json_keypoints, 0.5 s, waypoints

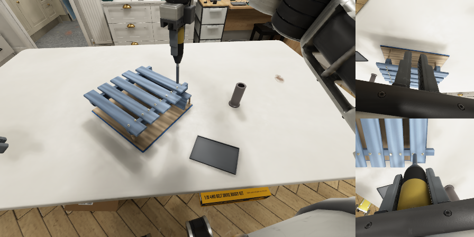R 580 -144 244, 0 1 -100, 76 -64 0, 36. L 375 302 184, 25 -43 -87, 86 51 0, 12. Base. Head -15 49. Camera 116 -20 459, 63 -17 -75, -26 -97 0
{"right": {"points": [579.3, -144.5, 364.4, 558.3, -125.7, 244.4, 601.1, -161.8, 244.3]}, "left": {"points": [345.0, 353.5, 288.4, 388.8, 309.7, 184.4, 361.2, 293.5, 184.5]}, "base": [0.0, 0.0, 0.000], "head": [-0.262, 0.854]}

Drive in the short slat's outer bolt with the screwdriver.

{"right": {"points": [588.2, -158.6, 359.5, 573.4, -145.0, 239.5, 604.2, -171.0, 239.5]}, "left": {"points": [344.7, 353.6, 288.3, 388.5, 309.8, 184.3, 360.9, 293.6, 184.4]}, "head": [-0.261, 0.854]}
